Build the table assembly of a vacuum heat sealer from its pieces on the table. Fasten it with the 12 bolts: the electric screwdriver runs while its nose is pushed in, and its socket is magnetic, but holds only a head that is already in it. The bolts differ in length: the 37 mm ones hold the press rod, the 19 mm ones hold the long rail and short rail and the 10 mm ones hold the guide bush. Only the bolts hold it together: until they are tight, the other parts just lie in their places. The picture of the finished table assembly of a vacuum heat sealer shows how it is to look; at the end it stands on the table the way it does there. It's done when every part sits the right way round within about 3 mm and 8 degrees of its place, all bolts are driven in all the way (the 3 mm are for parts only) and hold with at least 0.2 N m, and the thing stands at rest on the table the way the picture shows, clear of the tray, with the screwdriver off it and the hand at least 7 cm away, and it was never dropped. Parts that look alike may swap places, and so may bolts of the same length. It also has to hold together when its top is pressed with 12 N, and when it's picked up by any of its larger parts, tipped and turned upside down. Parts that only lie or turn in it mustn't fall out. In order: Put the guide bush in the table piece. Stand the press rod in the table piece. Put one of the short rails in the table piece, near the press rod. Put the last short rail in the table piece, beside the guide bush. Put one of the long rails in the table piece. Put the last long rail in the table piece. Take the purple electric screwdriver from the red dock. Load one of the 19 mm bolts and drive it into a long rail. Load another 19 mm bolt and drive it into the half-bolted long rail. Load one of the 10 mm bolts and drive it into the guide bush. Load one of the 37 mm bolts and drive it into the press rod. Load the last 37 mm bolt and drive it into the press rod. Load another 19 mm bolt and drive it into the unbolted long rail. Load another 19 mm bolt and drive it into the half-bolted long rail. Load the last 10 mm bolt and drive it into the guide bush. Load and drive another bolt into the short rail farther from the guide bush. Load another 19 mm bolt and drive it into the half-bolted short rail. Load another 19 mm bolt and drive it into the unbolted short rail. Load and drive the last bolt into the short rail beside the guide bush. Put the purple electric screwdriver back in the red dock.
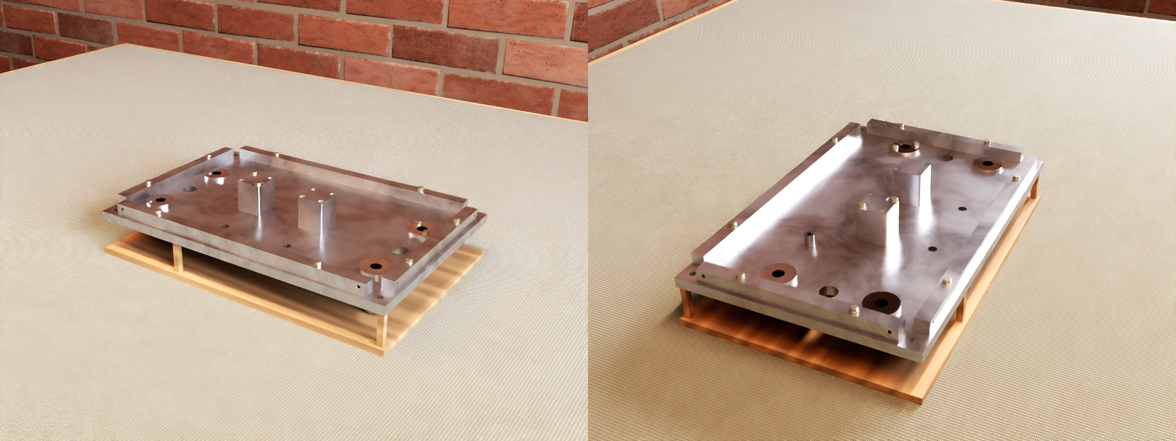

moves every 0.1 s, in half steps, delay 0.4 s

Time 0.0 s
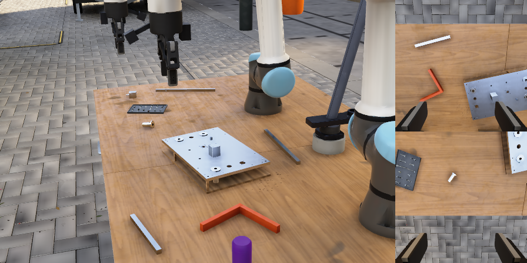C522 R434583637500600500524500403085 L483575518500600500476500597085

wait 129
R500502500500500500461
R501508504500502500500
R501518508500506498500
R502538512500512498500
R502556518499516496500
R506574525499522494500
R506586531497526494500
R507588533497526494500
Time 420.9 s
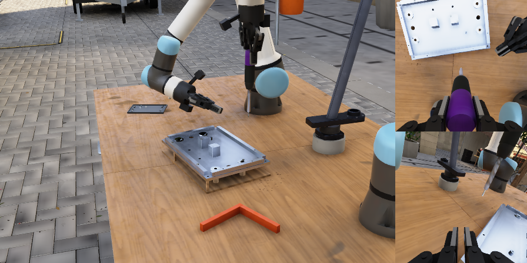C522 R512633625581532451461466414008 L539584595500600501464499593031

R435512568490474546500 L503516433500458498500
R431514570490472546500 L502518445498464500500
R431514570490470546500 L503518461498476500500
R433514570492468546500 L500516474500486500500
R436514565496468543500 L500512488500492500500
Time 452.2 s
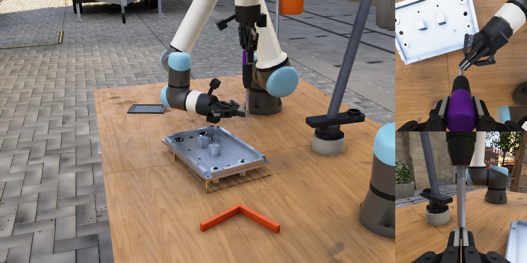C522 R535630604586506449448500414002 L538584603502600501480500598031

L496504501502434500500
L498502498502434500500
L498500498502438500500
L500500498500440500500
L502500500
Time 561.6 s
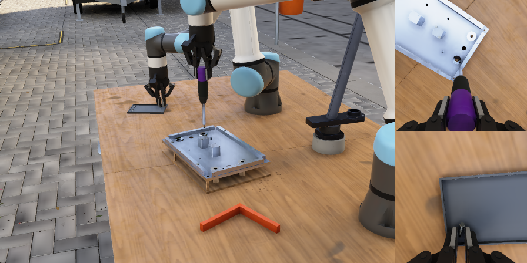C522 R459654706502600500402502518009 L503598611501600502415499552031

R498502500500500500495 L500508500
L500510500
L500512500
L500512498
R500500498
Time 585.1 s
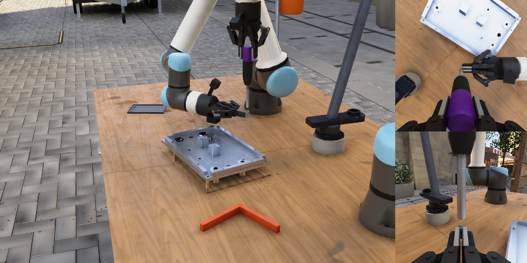C522 R535630604586505448448500414002 L538582603501600502415499552031

L500506500
L500506500
L500506500
L500506500500516500500
L502504500500546500500
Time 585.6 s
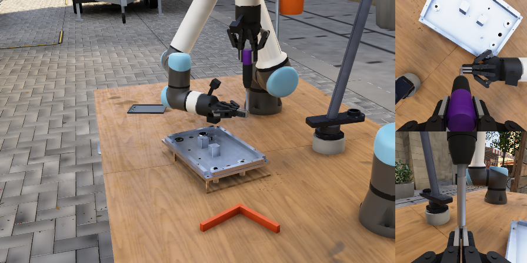C522 R535630604586505448448500414002 L538584603501600502415499552031

L502504500500566500500
L502504500500574500500
L500504498500574500500
L500504498500574500500
L500504500500574500500
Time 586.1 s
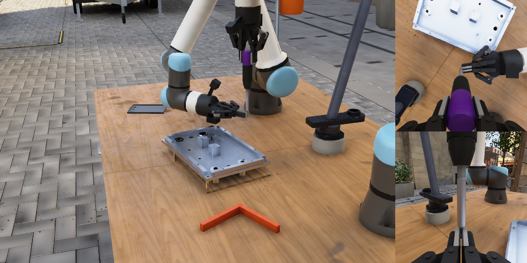C522 R535630604585506448448500414002 L538585603501600502428499569031

R500498500 L500502500500572500500
hold
L500500500500482500500
L500500502500460500500
L500502500500476500500
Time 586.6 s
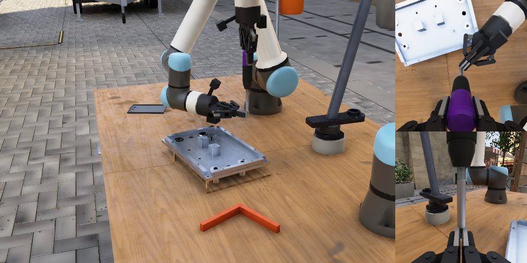C522 R535630604585506448448500414002 L538585603502600501489499599031

L500502500
hold
hold
hold
hold
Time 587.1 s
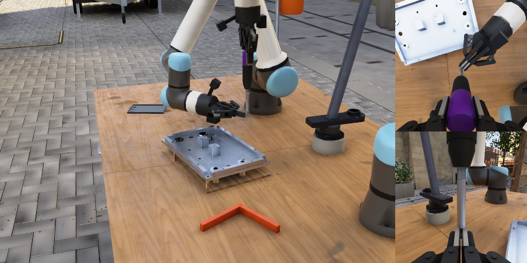C522 R535630604586506449448500414001 L538585603502600501481499598031

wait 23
R500500500500500500514
R500500500500500500506
hold
hold
hold
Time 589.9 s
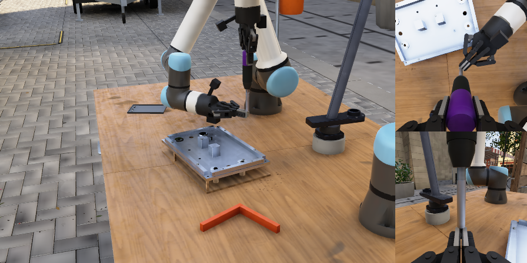C522 R535630604585506448448500414001 L538585603502600501481500598031

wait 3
R498500500
R491498505 L500496500
R480498513502500500500 L500494500
R467500523504500501500 L500490500
R455502537511500505503 L496490501500498500500
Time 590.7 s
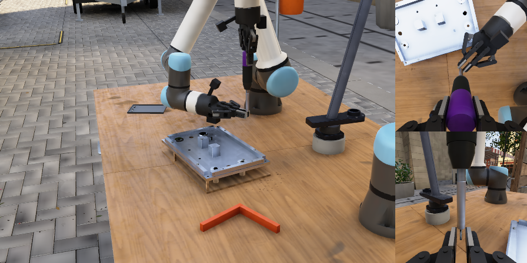C522 R535630604585506448448500414012 L538586603502600501481499598031

R442506550521502509503 L490490499500496500500
R434510562528504512493 L477492497500490500500
R432514566532504516500 L457498496500482500500
R431514570537506517500 L433506495500472500500
R430514574539508517500 L414508494500462500500
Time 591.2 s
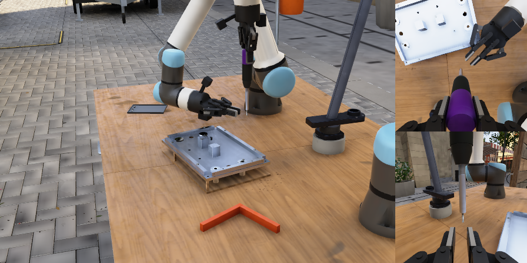C522 R528630610585509448448502415016 L538584603502600501480499598031

R428516575539510519500 L404510493500458500500
R426518577541510521500 L400512494500458502500
R426516577539512521500 L402514493500458502500
R424514577537514521500 L400514492500458502500
R422516578537516521500 L398514492500456500500
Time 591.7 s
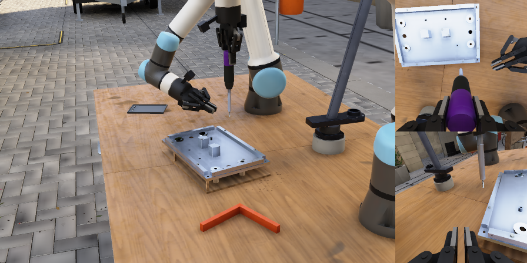C522 R507634630578539450440522423008 L521585602502600502456499590031

R426516575537518521500 L404514495500460500500
R428516577535518521500 L421518495500466502500
R426516577535520521500 L441520496500474502500
R426516577534522524500 L465516499500486502500
R424516579532522526500 L484514498500494500500
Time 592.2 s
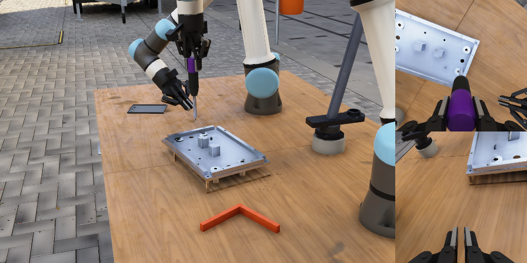C522 R487638651561568459425534443008 L493589600502600502424500565031

R424514577530522526500 L496508501500498500500
R422514580530524526500
R424514579528526526500
R430514574524524525500
R430514574524524527500
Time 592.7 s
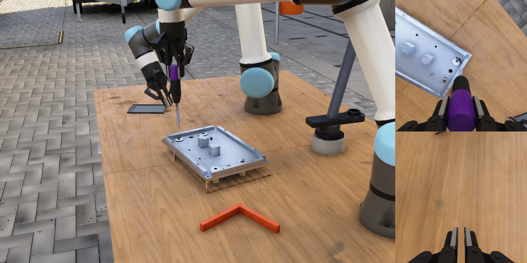C522 R467642673539588472410530470008 L482594599501600502414500552031

R426512575524526529500
R427512573522526529500
R433512568518524528500
R447508554515518524500
R463506537510512517500
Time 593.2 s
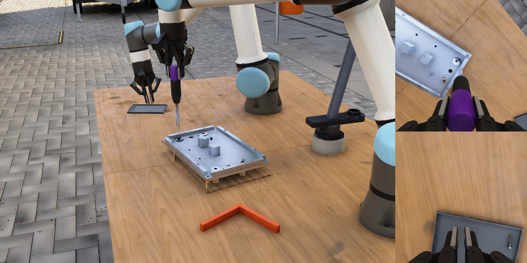C522 R447645694513598488401512498008 L482594600501600502414500551031

R477504521506508511500
hold
hold
hold
hold
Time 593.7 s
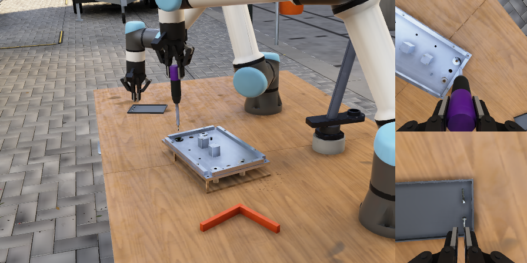C522 R433648709493600500401493516008 L482594600501600502414500552031

hold
hold
hold
hold
hold
hold
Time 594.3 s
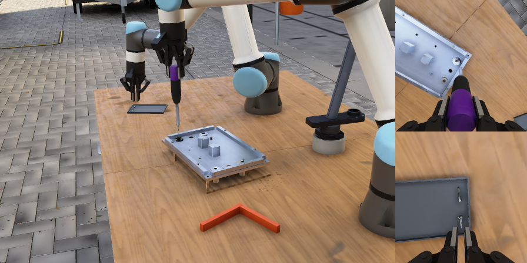C522 R432648709491600501402491516008 L482594600501600502414500552031

hold
hold
hold
hold
hold
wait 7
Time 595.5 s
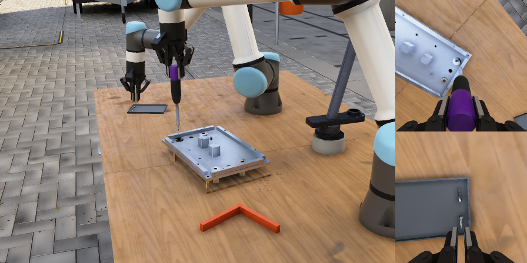C522 R432648709491600501402491516008 L482594600501600502414500552031

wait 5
R498504500 L500502500
R498508500 L498506500
R500510500502498500500 L498506500
R500508500 L500506500
R500508498 L500506500
R500508500 L500506500
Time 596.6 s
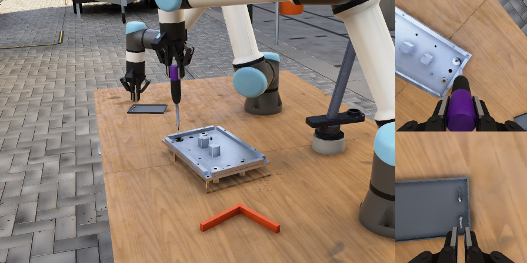C522 R432648709491600501402491516008 L482594600501600502414500552031

R500510500 L500506500
R498510500 L500506500
R500508500 L500508500
R500506500 L500508500
R500506500 L500504500
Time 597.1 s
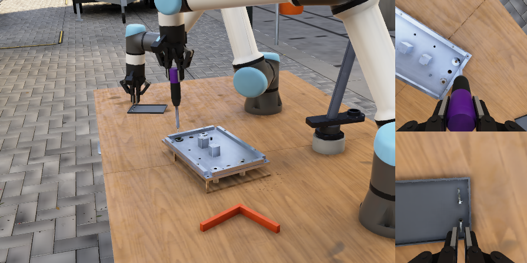C522 R432650709491600502402491515008 L481596600501600502414500552031

R500506500 L498502500
R502504500 L500500498
hold
R502502500 L502498500
R504502499
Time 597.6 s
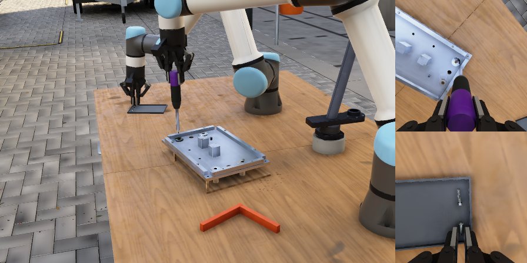C522 R432653709491600502402491515008 L482598600501600502414500552031

R504502497499500496500 L502498502
R502500498499500494500
R502500500499500492500 L500498502
R502500500499500492500 L498498502
R502502500
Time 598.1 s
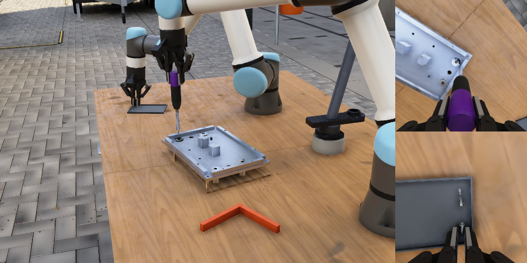C522 R432653709491600502402491515008 L482599600501600503414499552031

R502502500500500500500 L498500500
L500504500
R500500500500500500503 L500506498
R500500500500500500503 L500508498
R502500500500500500496 L500510500
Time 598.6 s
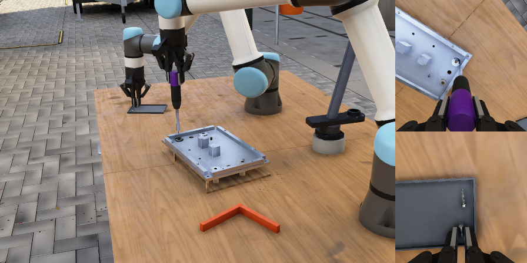C522 R433653709497600501401496515008 L482599600501600502414500552031

L500512500
L502514500
R500502498 L500512500
hold
R497500496 L500510500
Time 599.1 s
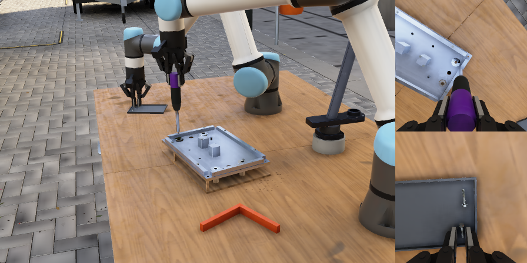C522 R433653709496600501401496515010 L481600600501600502414500552031

R497500496
R499500496
R499500496
R500502498
hold
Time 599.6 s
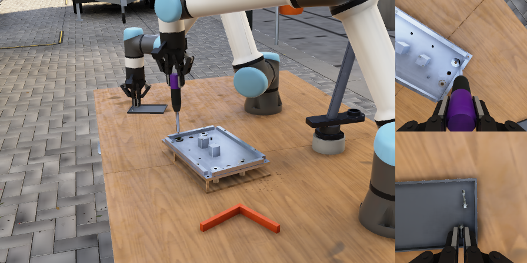C522 R433653708496600501401496515006 L482601600501600502414500552031

hold
R500502500500500500494
hold
R500502500
hold
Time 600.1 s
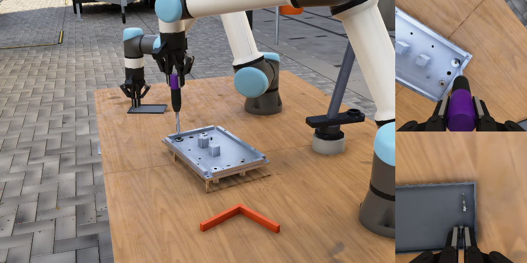C522 R433654707496600501401496515006 L482601600501600502414500551031

hold
hold
hold
hold
hold
